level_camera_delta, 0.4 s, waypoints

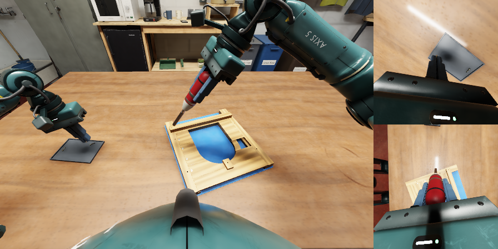R 26 192 319, -50 86 -1, -20 -11 97, 34. L -348 361 309, 21 98 1, -94 21 -27, 2. Base. Head 0 44. Camera 427, 0 69 72, 100 0 0

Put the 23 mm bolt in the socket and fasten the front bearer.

R500499500500500500466 L569488503516551479498
